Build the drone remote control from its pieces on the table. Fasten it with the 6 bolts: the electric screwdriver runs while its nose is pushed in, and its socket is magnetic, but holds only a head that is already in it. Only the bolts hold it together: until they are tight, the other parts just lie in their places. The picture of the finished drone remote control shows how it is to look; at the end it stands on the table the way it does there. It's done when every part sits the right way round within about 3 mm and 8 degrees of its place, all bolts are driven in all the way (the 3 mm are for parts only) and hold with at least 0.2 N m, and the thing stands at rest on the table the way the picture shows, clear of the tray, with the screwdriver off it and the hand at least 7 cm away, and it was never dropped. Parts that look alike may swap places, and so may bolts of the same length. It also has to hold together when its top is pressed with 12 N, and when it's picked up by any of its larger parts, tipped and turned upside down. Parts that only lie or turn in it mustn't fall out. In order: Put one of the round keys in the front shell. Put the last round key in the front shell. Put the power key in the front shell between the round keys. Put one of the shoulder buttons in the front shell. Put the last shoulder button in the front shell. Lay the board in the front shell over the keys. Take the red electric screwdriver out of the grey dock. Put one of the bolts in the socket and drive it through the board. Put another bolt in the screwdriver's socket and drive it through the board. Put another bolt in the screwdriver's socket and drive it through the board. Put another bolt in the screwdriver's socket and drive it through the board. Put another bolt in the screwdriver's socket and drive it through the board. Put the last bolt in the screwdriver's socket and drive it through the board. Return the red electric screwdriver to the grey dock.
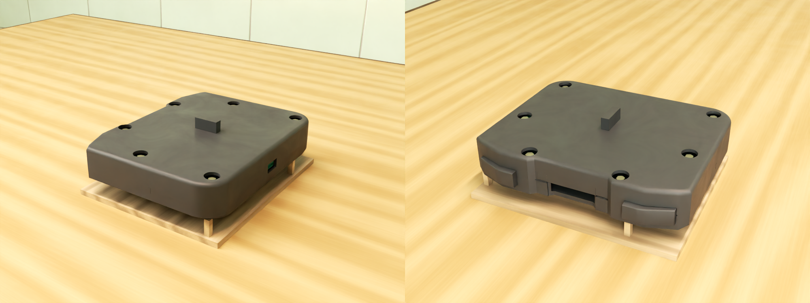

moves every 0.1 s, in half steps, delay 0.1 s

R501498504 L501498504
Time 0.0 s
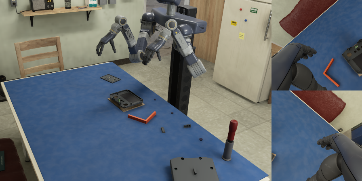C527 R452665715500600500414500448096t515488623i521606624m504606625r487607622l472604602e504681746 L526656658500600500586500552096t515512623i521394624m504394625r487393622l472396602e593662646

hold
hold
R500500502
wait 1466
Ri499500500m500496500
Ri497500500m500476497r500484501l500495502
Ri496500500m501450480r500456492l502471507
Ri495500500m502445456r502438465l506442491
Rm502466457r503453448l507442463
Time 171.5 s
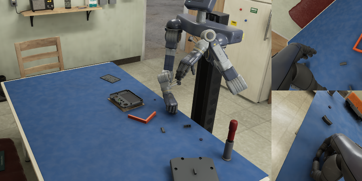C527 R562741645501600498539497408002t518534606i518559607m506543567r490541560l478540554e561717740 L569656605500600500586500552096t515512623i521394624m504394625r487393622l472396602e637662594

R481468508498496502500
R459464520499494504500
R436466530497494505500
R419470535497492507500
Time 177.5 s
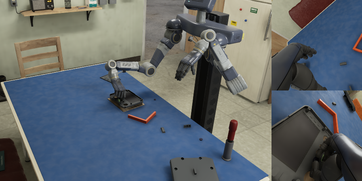C527 R475735678492599493566500425002t518533606i518558608m506543567r490541560l478540554e525701733 L569656606500600500586500552096t515512623i521394624m504394625r487393622l472396602e637662594

R500502500512500486500
R500502502507500493500
Ri500498499
hold
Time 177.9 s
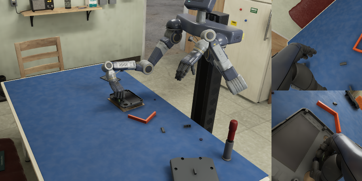C527 R475735678500600501566501425002t518533606i518558607m506543567r490541560l478540554e520696730 L569656606500600500586500552096t515512623i521394624m504394625r487393622l472396602e637662594

hold
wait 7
Ri500498500
hold
hold
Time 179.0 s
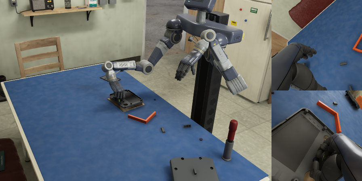C527 R475735678500600501566501425002t518533606i518558607m506543567r490541560l478540554e520696730 L569656605500600500586500552096t515512623i521394624m504394625r487393622l472396602e637662594

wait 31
Rt500503498
hold
hold
hold
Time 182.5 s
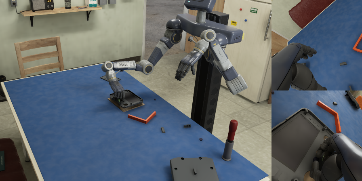C527 R475735678500600501566501425002t518533606i518558608m506543567r490541560l478540554e520696730 L569656605500600500586500552096t515512623i521394624m504394625r487393622l472396602e637662594

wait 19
Li499500500m500507500r500502500
Li497500500m500533494r500520501l501508504
Li495500500m501555473r501551487l503537506
Li495500500m502551457r502562458l507561486
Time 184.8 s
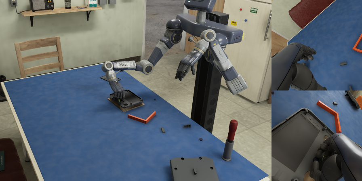C527 R475735678500600501566501425002t518533606i518558608m506543567r490541560l478540554e520696730 L569656605500600500586500552092t515512623i519394624m504416623r488406623l472401605e637662594

Lm502528461r502542447l506553460
Lr502515462l505527456
Lm500502492r501501486l501504474
Lm500500495l500500491
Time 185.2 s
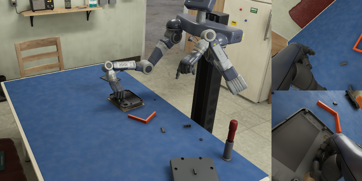C527 R475735678500600501566501425002t518533606i518558608m506543567r490541560l478540554e520696730 L569656606500600500586500552072t515512623i515395624m506457579r490460570l479462567e637662594

Lm500500496r500500498
Ll500500498
Lr500500498l500500498
Lr500500498
Ll500500498
hold
Ll500499499
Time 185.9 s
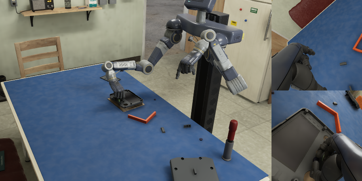C527 R475735678500600501566501425002t518533606i518558608m506543567r490541560l478540554e520696730 L569656605500600500586500552072t515512623i515395624m506457575r490460566l479462560e637662594

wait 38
R500500502t500502499i500499500
Rt500501500
Rt500499500i500501500
Rt500497500i500502500
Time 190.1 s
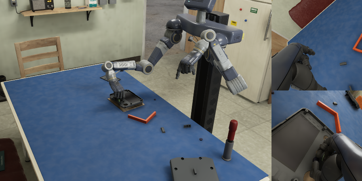C527 R475735678500600501567501425002t518533606i518558608m506543567r490541560l478540554e520696730 L569656605500600500586500552072t515512623i515395624m506457575r490460566l478461560e637662594

Rt500496500i499504500
Rt500495500i499505500
Rt499495501i499508500m500500503r500500502l500500502
Rt499496500m500500505l500500503
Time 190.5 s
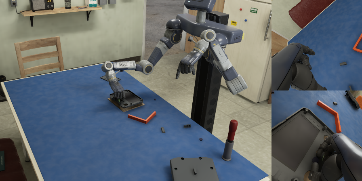C527 R475736678500600501567501425010t518528606i518563608m506543567r490541560l478540554e520696730 L569656605500600500586500552072t515512623i515395624m506457575r490460566l478461560e637662594

Rm500500505
Rm500500504r500500502
R502498502l500500502
R502496502r500500502
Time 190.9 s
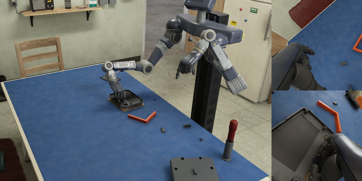C527 R475735678500600501567501425015t517525606i517568608m506543573r490541563l478540557e520696730 L569656605500600500586500552072t515512623i515395624m506457575r490460566l478461560e637662594

R500492502r500500502
R500488502
R500484502r500499502l501499501 Lt500496501i500509502
R498478502 L499502506500502500500t500488501i500517499e504498501
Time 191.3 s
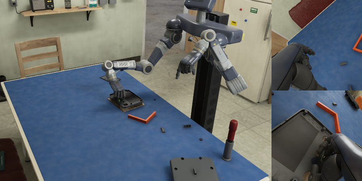C527 R475734678500600501567501425015t517525606i517568608m506543574r490541565l478540559e520695730 L569656605500600500586500552071t515512623i515395624m506457575r490460566l478461560e637662594

R496470501501500504500 L495510515500504500500i500516497e511498502
R494464503501502508500 L488526535498510500500t500488499i500512490e519498505
R491462504502502512500 L481542552498518502500t500490494i501512484e527498505
R489462504503500516500 L477552563500522502500t500487487i501511487e534492506
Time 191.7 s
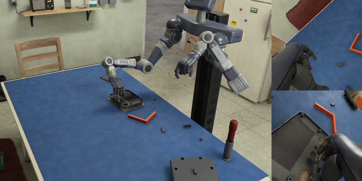C527 R473727678496600502566504425015t517525606i517568608m506543574r490540566l479539560e520694729 L567660610500600499588501547046t515498624i515416618m506457575r490460566l478461560e639661594

R488464502503500518500 L474556568500524502500t500489484i501510493e529486505
R486466503503500518500 L473556574500524502500t501489488i501509499e504498501
R484472503503502518500 L472558580500524502500t501489494i501511500
R484472503503502518500 L470560581500526502500t502490498i501505500
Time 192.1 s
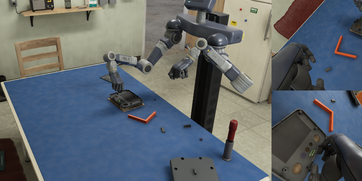C527 R470719679483598505565515425015t517525606i517568608m506543574r490540566l479539560e519694729 L561673625499600499595501530024t516483608i517430608m506457575r490460566l478461560e644660595

R486474503503500518500 L470562577500526502500t501490499i500504499
R488474502503500518500 L473564572500524502500t501493500
R491476504503502518500 L474564570498524502500t499501499i501507498m500500499r500499499l500500499
R490476502503502518500 L474564570498524502500t500494496i502514494m500500497r500500497l501500497
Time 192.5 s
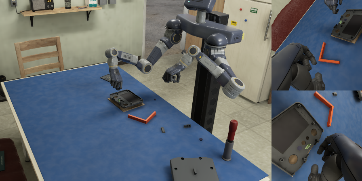C527 R466714679470595507561525425015t517525606i517568608m506543574r490540566l479539560e518694729 L555687641498600499599502512010t517471607i518435607m506457574r490460566l478461560e635668595

R488478502505500517500 L472564570500524502500t501485493i504519490m500500497
R488476500505500515500 L471562573500524502500t502485494i503512493m500500497r500500497l501499497
R486476501503502516500 L471560575500524500500t500504503i498488506m500500502r500500502l500500502
R486478501503502518500 L471562575500524500500i497486507r500500502l500500502
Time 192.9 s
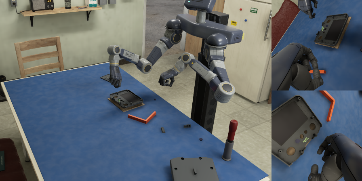C527 R463709679458590511557535426015t517525606i517568608m506543574r490540566l479539560e518693729 L548701657497600499600503493000t518462602i522450601m506457571r490460563l479460556e625677597

R486480501503500518500 L473566572500524502500
R490480500503500518500 L474566568500524502500r500500501l500500501
R490480500503500518500 L476566568500522502500
R490482500503500516500 L476566568500522502500
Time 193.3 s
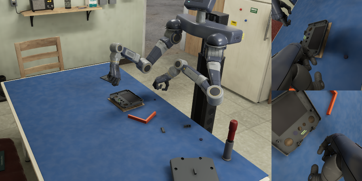C527 R459704679447583514551544426015t517525606i517568608m506543574r490540566l479539560e517692729 L542716672497600500597502475008t517470606i518436608m506457574r490460565l479461559e614684602

R490482500503502516500 L478566565500522500500
R490482500503502516500 L479566561500520500500e464518525
R492484500503500514500 L482566556502518502500
R496488501502500510500 L489556539502514502500
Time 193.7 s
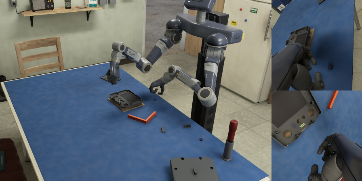C527 R456700679437576516545552427015t517525606i517568608m506543574r490540566l479539560e517692729 L538730686498600500591502459009t517470606i518436608m506457574r490460566l479461559e605690608

R500494502501500506500 L493542520
L497528505500502500500
R500498502 L500520500
hold
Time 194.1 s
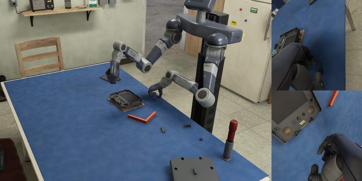C527 R456699679435574517543554428015t517525606i517568608m506543574r490540566l479539560e517692729 L536739690498600500589502455009t517470606i518436608m506457574r490460566l479461559e603693612

L502502500500500502500
hold
hold
hold
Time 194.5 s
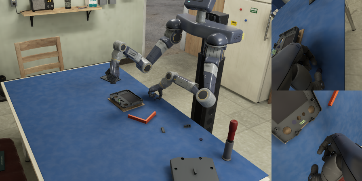C527 R455699679435574517543554428015t517525606i517568608m506543574r490540566l479539560e517692729 L536740690497600501589503455009t517470606i518436608m506457574r490460566l479461559e604693612

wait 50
R506502501499500496500t500505500i500495500
R510508500498500488500
R516516499497498482500i501495500
R520522498496498476500i501495500
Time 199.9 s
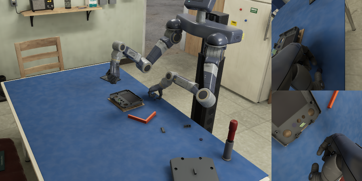C527 R457701679439578516546551427009t517529606i518564608m506543574r490540566l479539560e517692729 L536740690497600501589503455009t517470606i518436608m506457574r490460566l479461559e604693612

R522528498494496471500t500501500i500495500
R522534500494496467500t500502500i500495500
R527540501491496465500t500503500i500496500
R531540500491496463500t500504500
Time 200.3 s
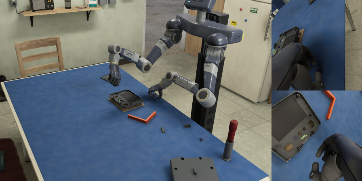C527 R462708678458590511558536427004t517532606i518559608m506543574r490540566l479539560e517691728 L536740690497600501589503455009t517470606i518436608m506457574r490460566l479461559e604693612

R531542500493496463500t500504500
R531546500493494465500t500504500i500499500
R531546500494494469500
R529544503495496472500t501500499i501497499
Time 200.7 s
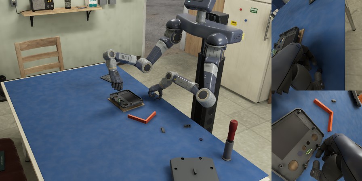C527 R470719678484599504568514428000t517536607i518557608m506543574r490540566l479539560e517692728 L536740690497600501589503455009t517470606i518436608m506457574r490460566l479461559e604693612

R523544504496498476500t501500498i501497498m500500497r500500497l500500498
R515546503497498482500l500500497
R509544502498498490500t500501499m500500497r500500497
R504536501t500501500m500500497r500500497l500500498
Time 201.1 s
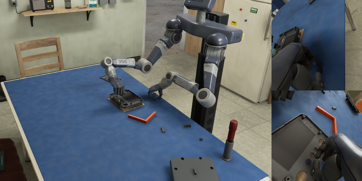C527 R474729678499600501570501429000t518537605i519554606m506543571r490540563l479539557e518693729 L536740690497600501589503455009t517470606i518436608m506457574r490460566l479461559e604693612

R502522500m500500497l500501498
Rr500501498
Rt499500502i499502502m500500505r500500504l500500504
Rt499500501
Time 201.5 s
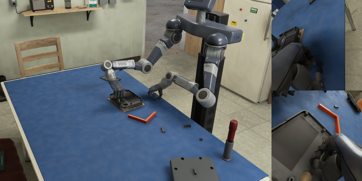C527 R475733678500600501571501429000t518537605i519554606m506543568r490541561l479540555e519693729 L536740690497600501589503455009t517470606i518436608m506457574r490460566l479461559e604693612

hold
Ri500501500r500500502
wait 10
R502502502
R502506502
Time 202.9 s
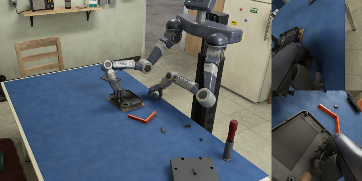C527 R475733678500600501571501429000t517537606i519556608m506543574r491540566l479539560e519694729 L536740690497600501589503455009t517470606i518436608m506457574r490460566l479461559e604693612

R500506502
R500506500
R502504500
R502504502
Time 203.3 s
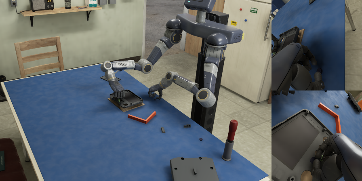C527 R474734678500600501571501429000t517537606i519556608m506543574r491540566l479539560e519694729 L536740690497600501589503455009t517470606i518436608m506457574r490460566l479461559e604693612

R502504502
R502504502
R502504502
R502504502
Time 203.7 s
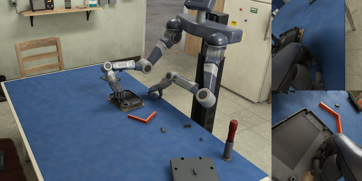C527 R474736678500600501571501429000t517537606i519557608m506543574r491540566l479539560e519694729 L536740690497600501589503455009t517470606i518436608m506457574r490460566l479461559e604693612

Ri500499500
hold
hold
Rt501501501
hold
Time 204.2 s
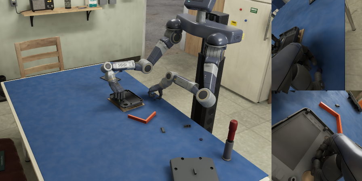C527 R475736678500600501571501429000t517537606i519556608m506543574r491540566l479539560e519694729 L536740690497600501589503455009t517470606i518436608m506457574r490460566l479461559e604693612

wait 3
Rt500499501
hold
hold
R502498502
R502494502
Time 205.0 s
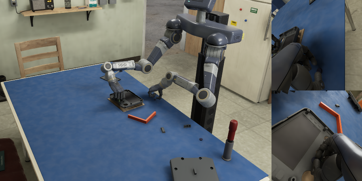C527 R475736678500600501571501429000t518539606i519556608m506543574r491540566l479539560e519694729 L536740690497600501589503455009t517470606i518436608m506457574r490460566l479461559e604693612

R502488500t500498501
R502484500t500499500i500499499
hold
Rt500501499
